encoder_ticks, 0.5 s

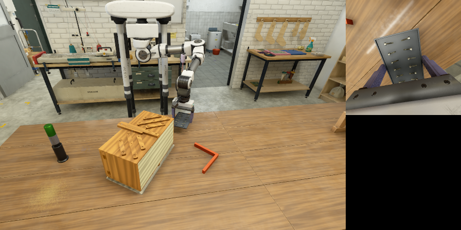R joints -79 99 104 113 -93 -73 -2, 654 190 823, 0 0 -100, -50 -87 0, 96. Torso joints 620. Base. Camera 1471 -6 1380, -83 14 -54, 16 99 2
1150,3175,3235,3328,990,1213,2022,96,620,0,0,2048

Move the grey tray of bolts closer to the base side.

1155,3166,3243,3334,1004,1218,2010,78,620,0,0,2048
